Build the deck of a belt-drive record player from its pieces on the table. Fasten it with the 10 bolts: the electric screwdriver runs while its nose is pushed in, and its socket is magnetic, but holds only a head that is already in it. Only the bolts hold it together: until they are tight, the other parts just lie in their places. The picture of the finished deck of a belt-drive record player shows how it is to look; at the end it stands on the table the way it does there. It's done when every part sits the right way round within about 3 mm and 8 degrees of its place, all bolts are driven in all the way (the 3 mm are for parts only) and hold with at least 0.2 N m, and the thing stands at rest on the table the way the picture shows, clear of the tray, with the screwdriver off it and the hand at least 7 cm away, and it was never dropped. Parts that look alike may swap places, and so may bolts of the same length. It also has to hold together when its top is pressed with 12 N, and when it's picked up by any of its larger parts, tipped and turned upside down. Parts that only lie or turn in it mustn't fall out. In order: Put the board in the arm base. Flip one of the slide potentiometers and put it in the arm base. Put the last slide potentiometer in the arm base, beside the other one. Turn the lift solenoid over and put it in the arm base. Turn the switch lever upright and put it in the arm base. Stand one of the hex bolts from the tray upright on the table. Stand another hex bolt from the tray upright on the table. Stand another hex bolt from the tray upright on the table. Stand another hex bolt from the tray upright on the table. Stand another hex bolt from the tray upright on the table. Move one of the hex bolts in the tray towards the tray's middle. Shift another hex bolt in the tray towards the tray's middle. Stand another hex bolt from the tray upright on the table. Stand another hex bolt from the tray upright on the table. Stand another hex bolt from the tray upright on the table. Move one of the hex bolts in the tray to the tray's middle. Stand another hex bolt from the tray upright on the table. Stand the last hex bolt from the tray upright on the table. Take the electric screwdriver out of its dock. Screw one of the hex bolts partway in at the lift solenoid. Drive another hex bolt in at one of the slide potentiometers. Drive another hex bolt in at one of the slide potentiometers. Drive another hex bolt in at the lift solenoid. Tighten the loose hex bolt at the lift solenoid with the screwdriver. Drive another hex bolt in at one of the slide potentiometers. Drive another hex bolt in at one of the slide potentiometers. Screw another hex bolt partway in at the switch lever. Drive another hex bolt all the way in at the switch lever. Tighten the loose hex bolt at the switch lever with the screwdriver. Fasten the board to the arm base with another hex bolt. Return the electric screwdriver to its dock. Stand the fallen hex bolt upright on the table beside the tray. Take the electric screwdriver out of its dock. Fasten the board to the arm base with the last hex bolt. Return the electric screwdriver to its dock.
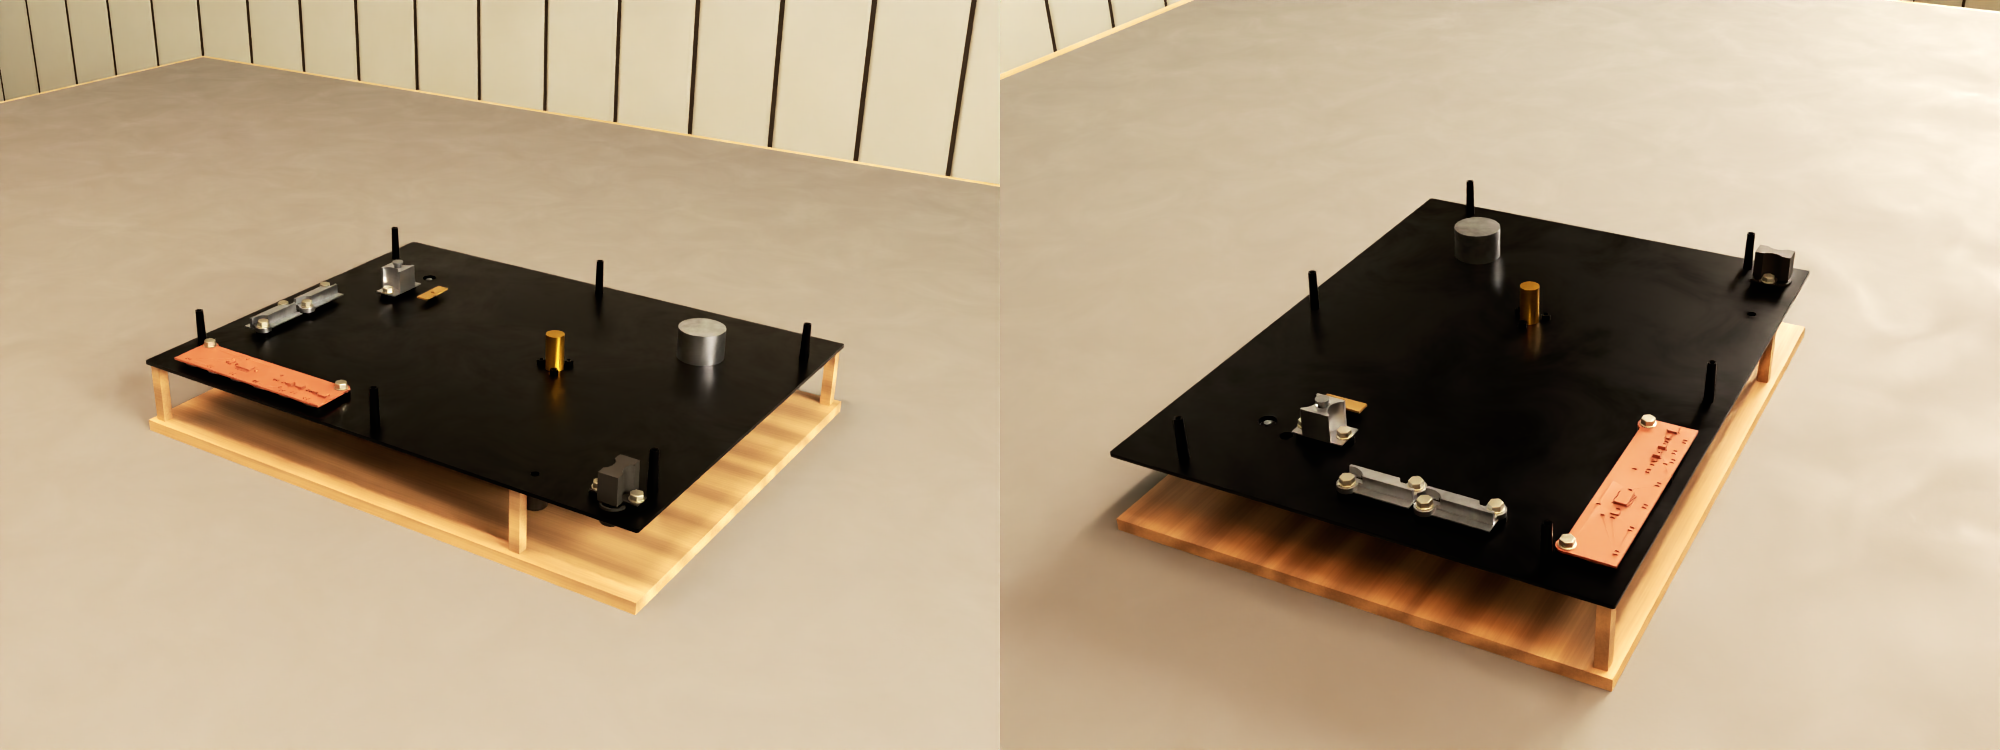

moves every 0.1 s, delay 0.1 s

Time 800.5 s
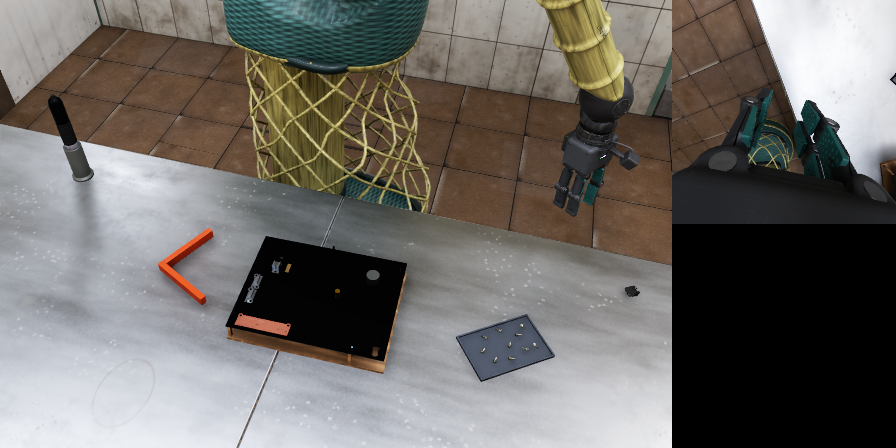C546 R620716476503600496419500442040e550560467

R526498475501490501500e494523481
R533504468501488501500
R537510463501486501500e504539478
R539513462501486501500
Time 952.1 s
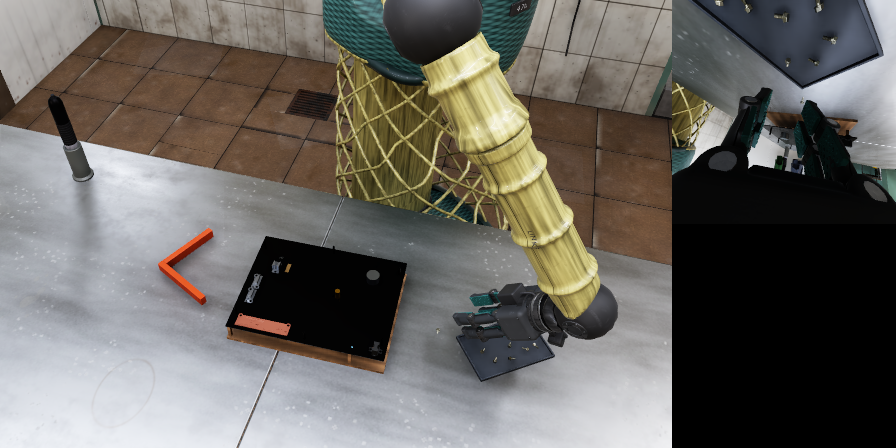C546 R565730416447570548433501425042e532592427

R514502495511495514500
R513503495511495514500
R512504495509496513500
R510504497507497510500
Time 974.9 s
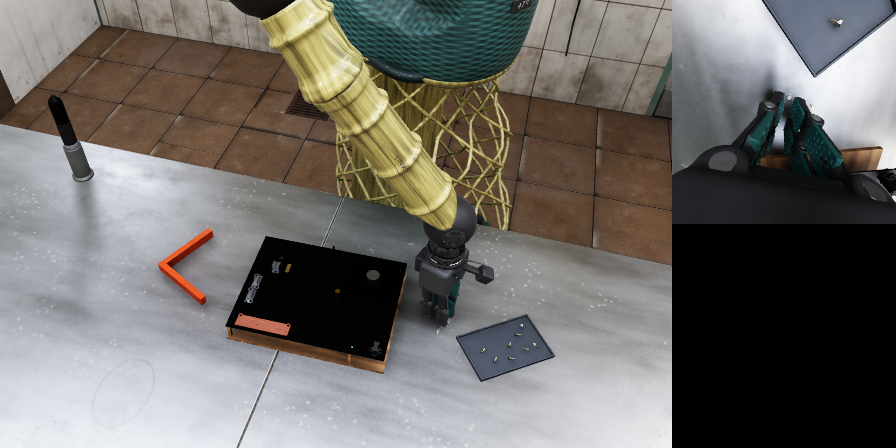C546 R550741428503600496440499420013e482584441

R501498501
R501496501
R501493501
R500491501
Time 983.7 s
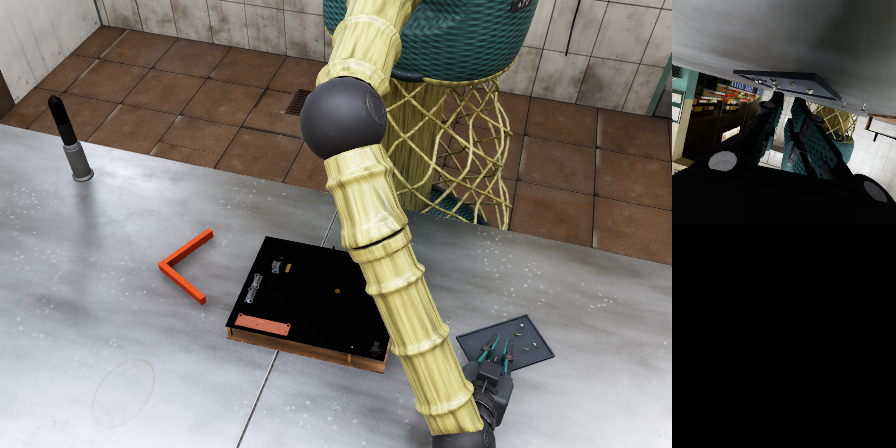C546 R572735400543533584411499545013e505629425

R501504503504500498500
R501504503
R502503502501500499500
R501503501
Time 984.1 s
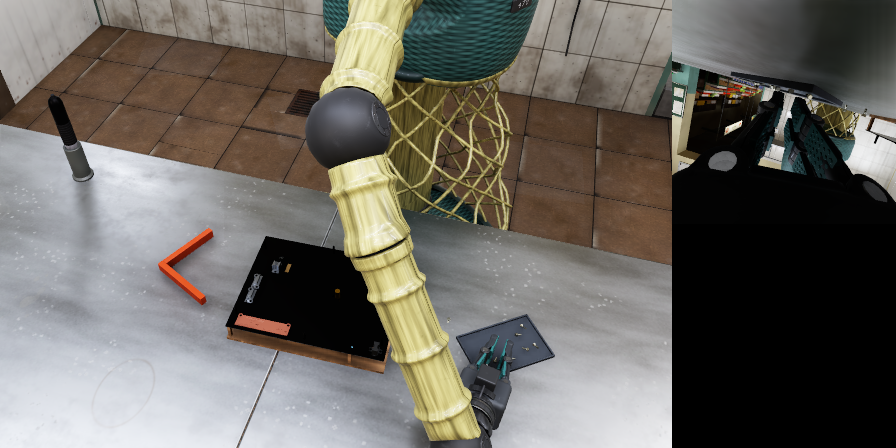C546 R572737401543529585411499545013e507633424

R501503501
R501503501
R500502501
R500501501
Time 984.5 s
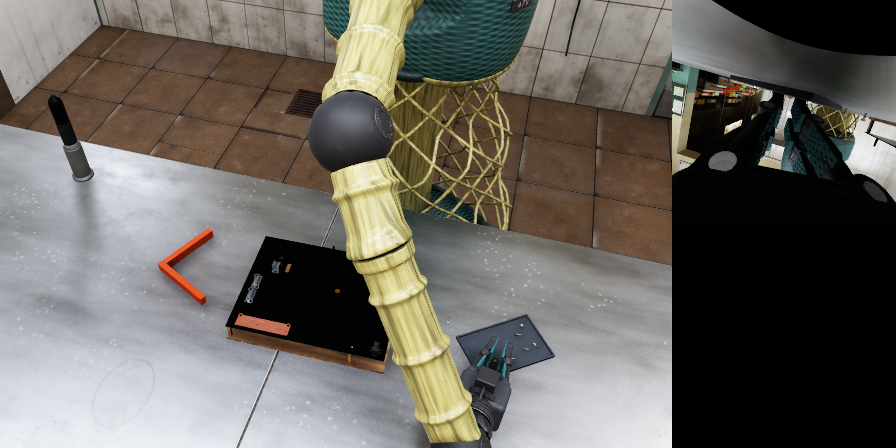C546 R572739401543528586411500545013e508634424

R500501501
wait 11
R500499500
R500498500499500501495
hold
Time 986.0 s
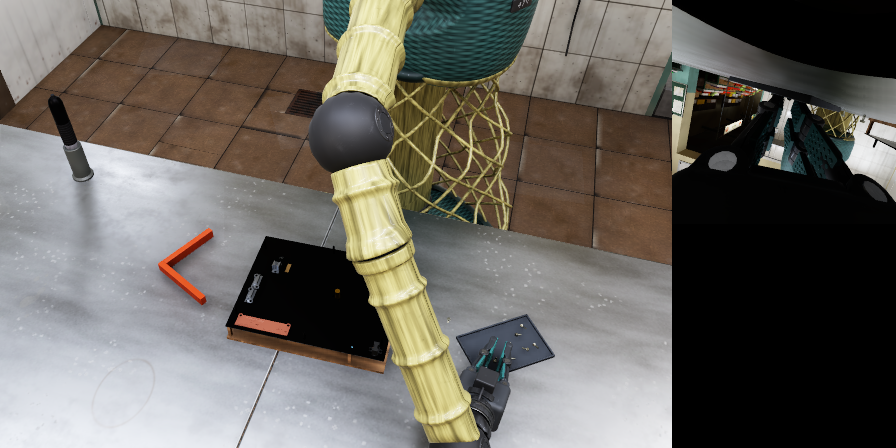C546 R572739402543528586411500545013e508635424

hold
R500500501500499500497
hold
hold
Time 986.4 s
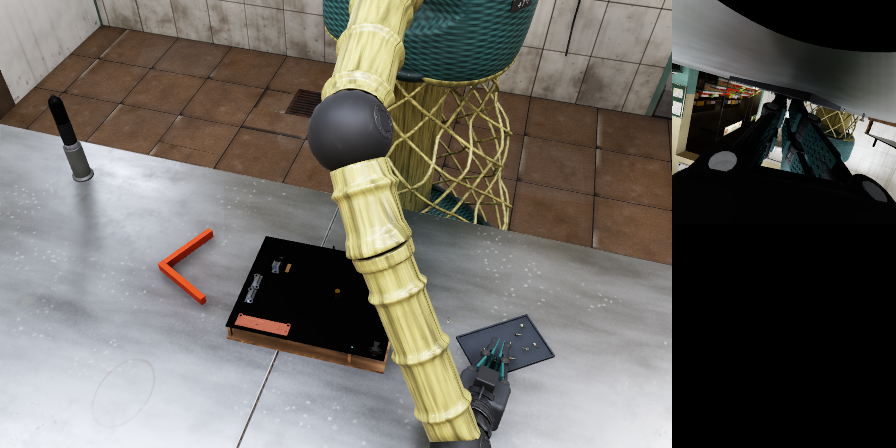C546 R572739401543529586411500545006e508634424

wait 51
R501498500
R501495500
R501492501
R500489501
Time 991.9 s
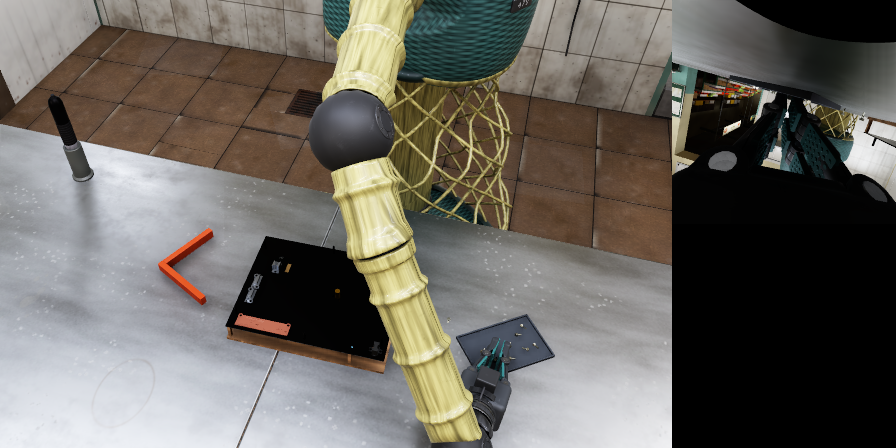C546 R572738401543529586410500545006e508633424

R499486502499500500500
R497482503496498502500
R494482507493495504500
R492483510489493505500
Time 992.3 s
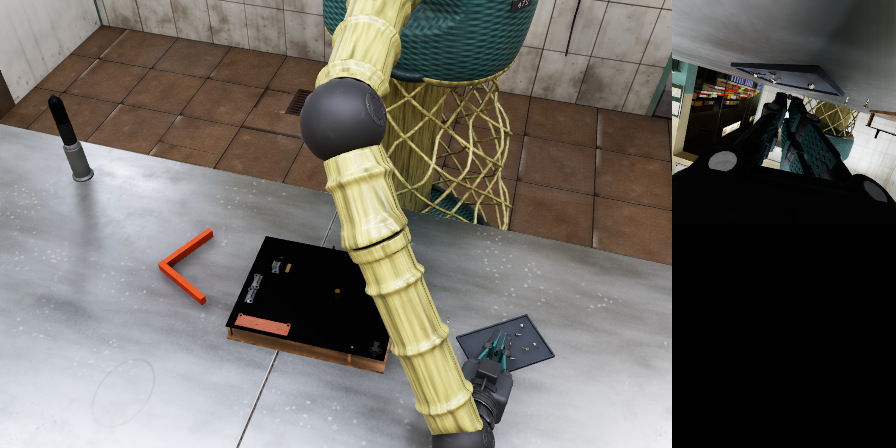C546 R571733402541531585410500544006e505628425

R490487512486492505500
R489490512485491506500
R488493512485491506500
R488494512484491506500e486470509
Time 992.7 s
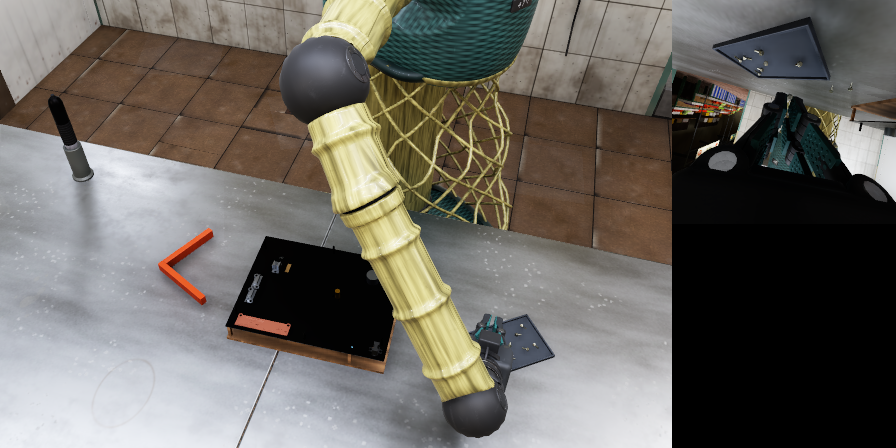C546 R567727407529550582406500534006e499613427

R488496512484491505500
R489497512484490504500
R490498512484490504500
R490499512484491504500
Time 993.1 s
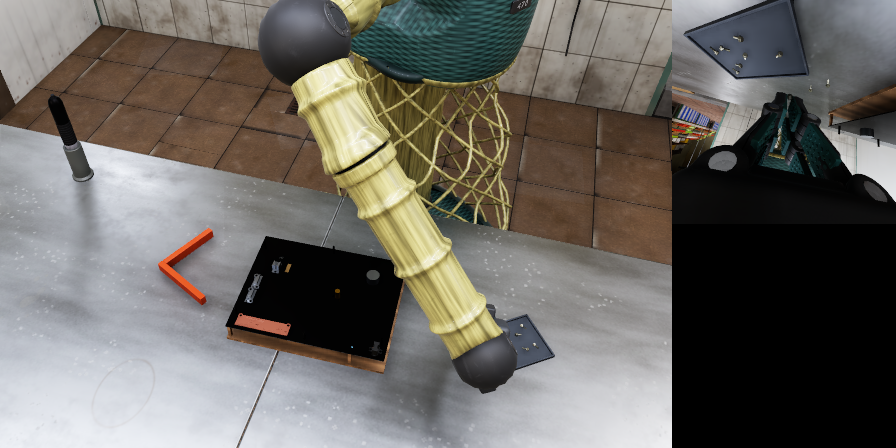C546 R562726412515569571402500521006e493601431

R489500513484491503500
R488501513483491503500e492474510
R489502513483491502500
R490503513483491502500
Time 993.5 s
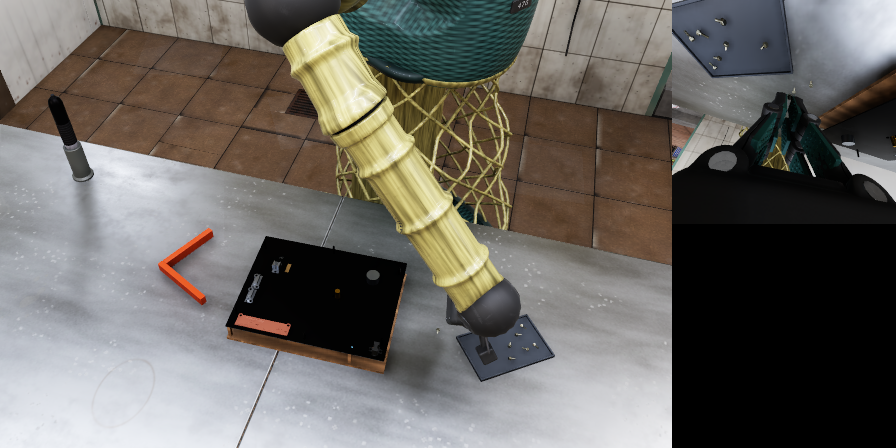C546 R557726417503585553400498508006e489589436

R489504513484491501500
R490504512484491501500
R489505512483492500500e511472509
R489506512483492500500
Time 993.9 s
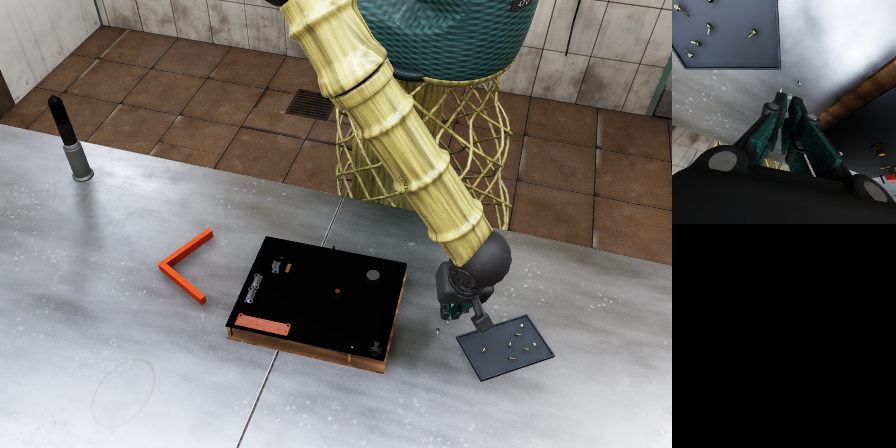C546 R552728422496595531400497496006e490578440

R490508512484491499500
R491511511484491499500e545471502
R492512510487493499500
R494511509490495498500
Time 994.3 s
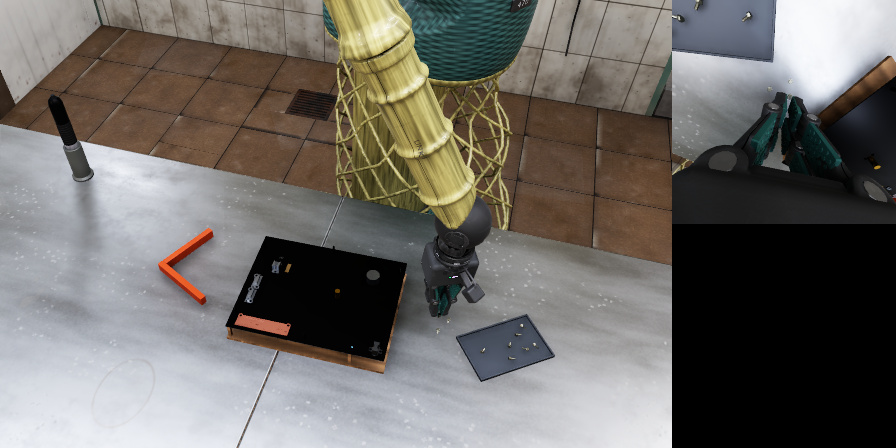C546 R548732427495600506401496484006e503566442

R495511506493496499500
R497512504496497499500e508507494
R498510501
R499504500499500500500
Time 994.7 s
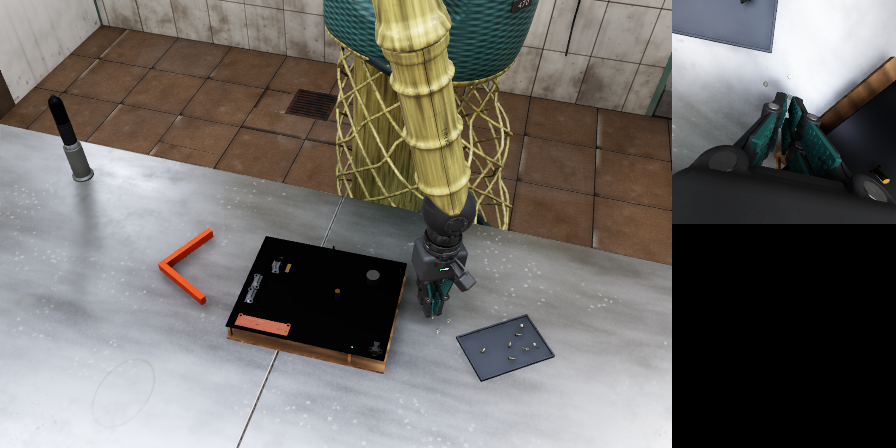C546 R546737429497600495402496478006e516563440

R501500500e499501500
hold
hold
hold
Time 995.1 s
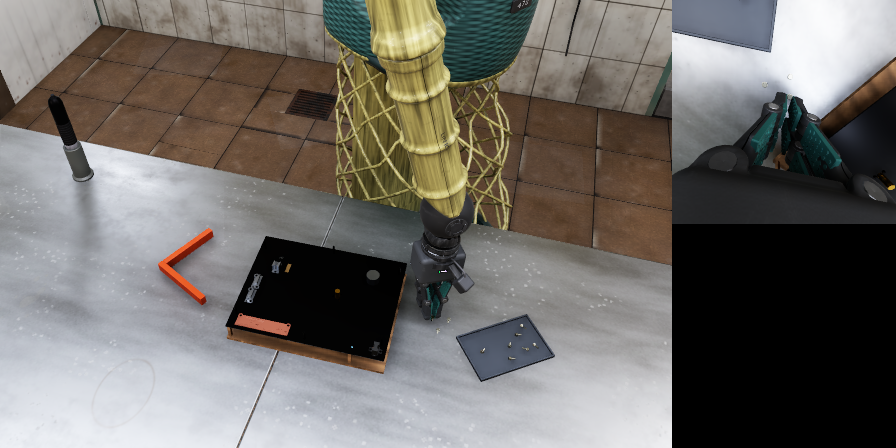C546 R546738430497600494403496478006e515565440

hold
hold
R501501501
R500503502
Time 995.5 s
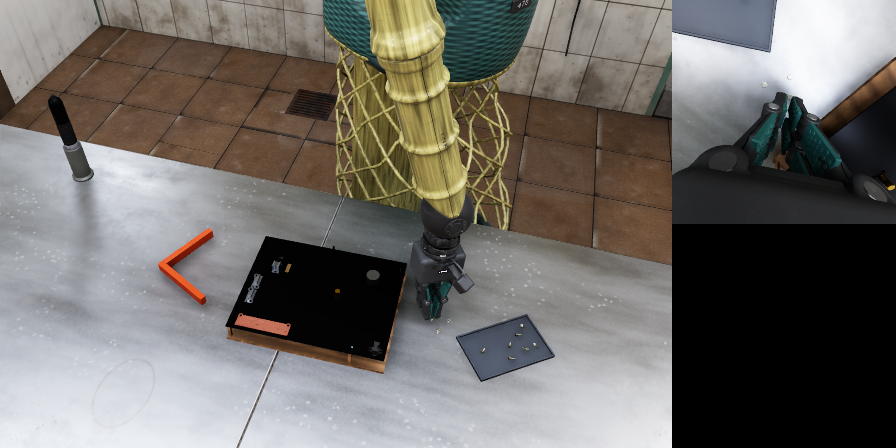C546 R546739429497600494403496478006e515565440

R500505501
R500499500
hold
hold
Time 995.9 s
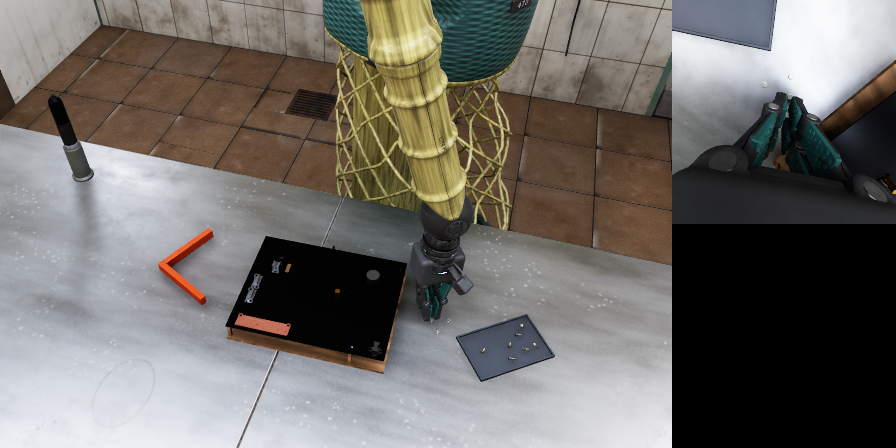C546 R546740430497600494403496478006e514566439

hold
hold
hold
hold
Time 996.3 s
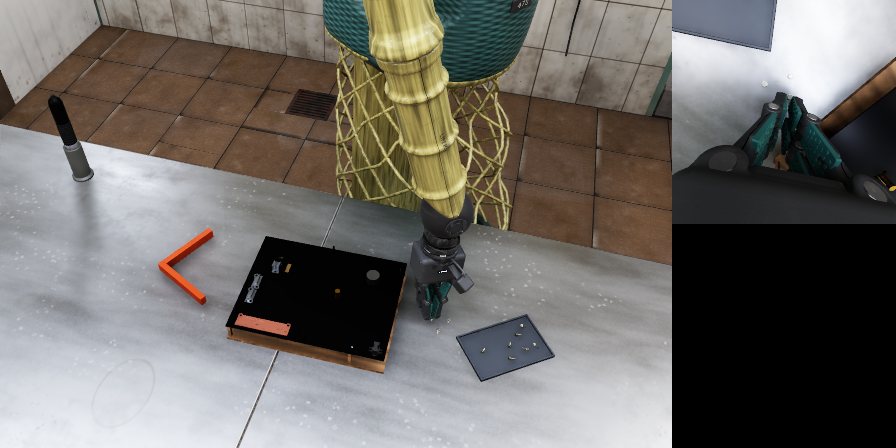C546 R546739430497600494403496478006e515565439

hold
hold
R500500501
R500502501
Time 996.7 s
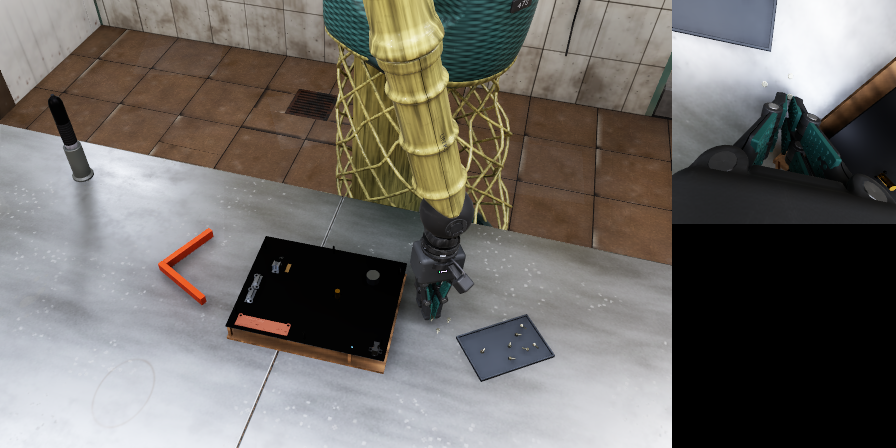C546 R546739430497600494403496478006e515565439

R501503501
R501504501
R500504501
R500503500
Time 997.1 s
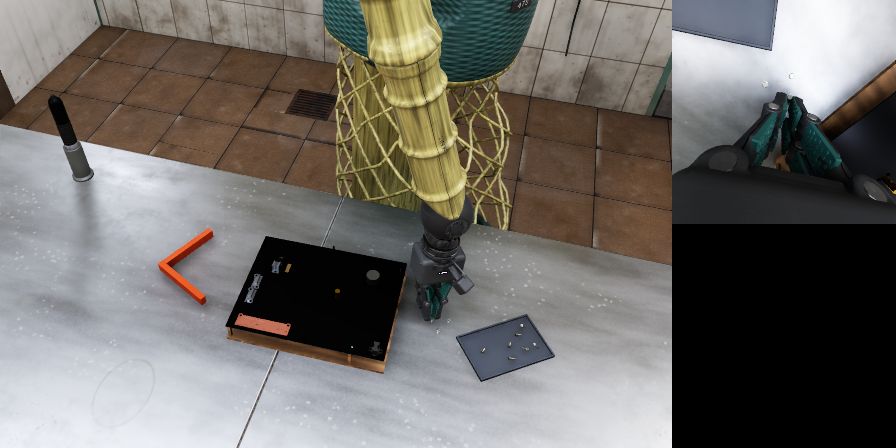C546 R546740430497600494403496478006e514567439

R500501500500500499500
R500501500
R500501500500500500500
hold
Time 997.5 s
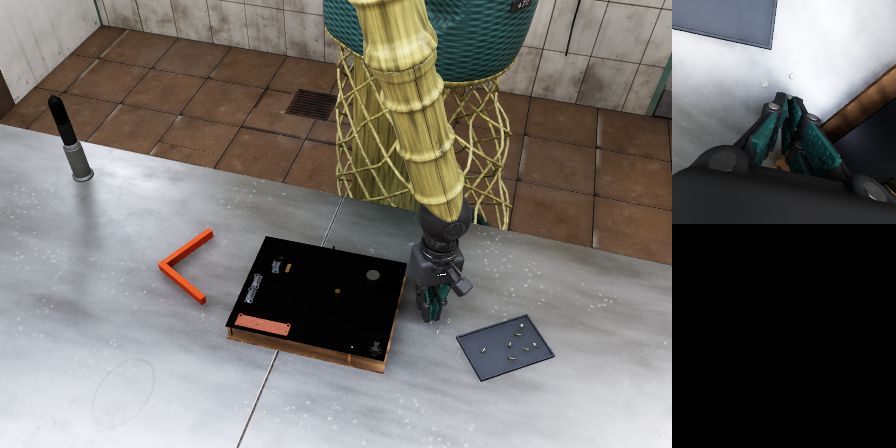C546 R546741430498600494402497478006e512568438

hold
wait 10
R500499500
hold
hold
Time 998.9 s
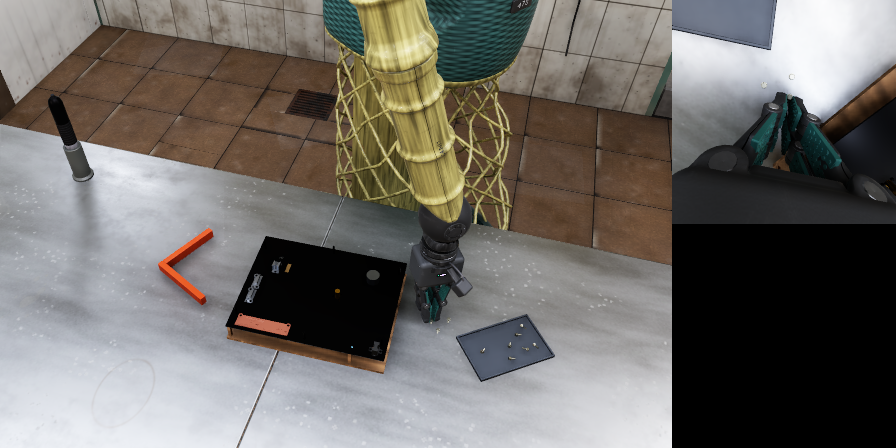C546 R546741430498600494403497478006e513568438

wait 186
R500500501500500500507
hold
hold
R501499500
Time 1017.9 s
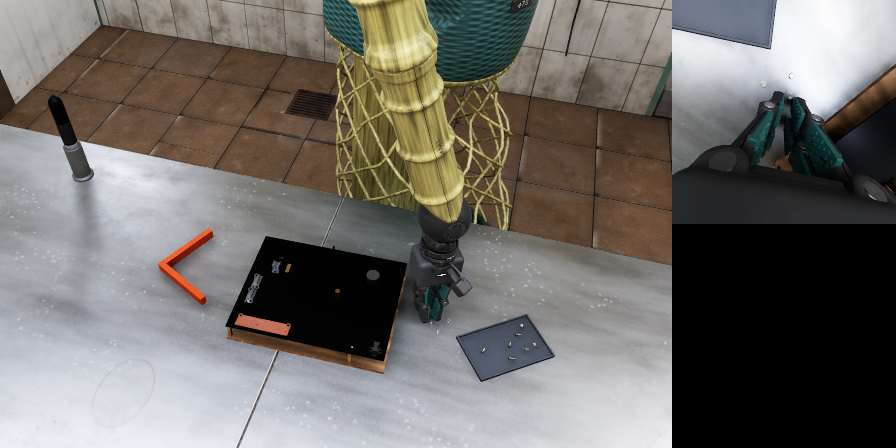C546 R546741430498600494403497478013e513568438

hold
R500498500
R500496500
R500494501
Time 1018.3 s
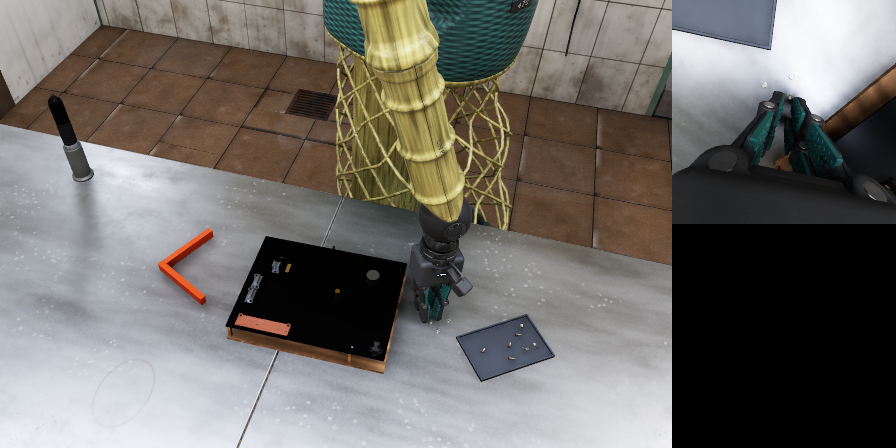C546 R546741430498600494402497478013e513568438

R501492501
R500490501
R500488500500500500529
R500486500
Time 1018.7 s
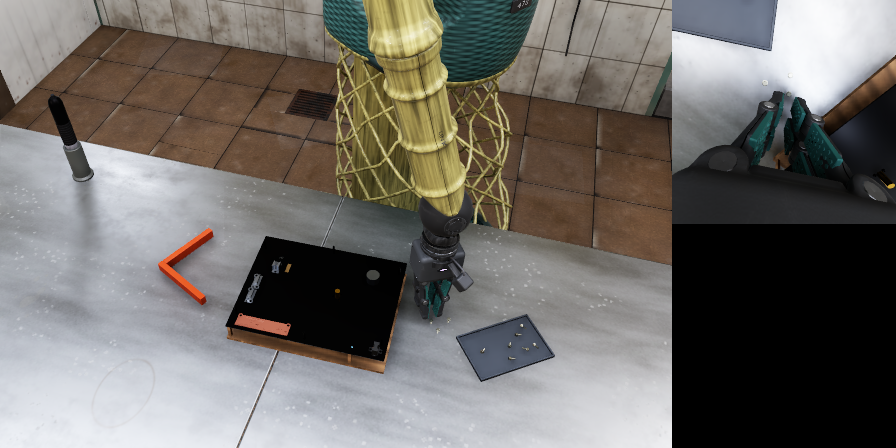C546 R546737430498600494402497478014e514564440

R500487501
R501492501
hold
hold
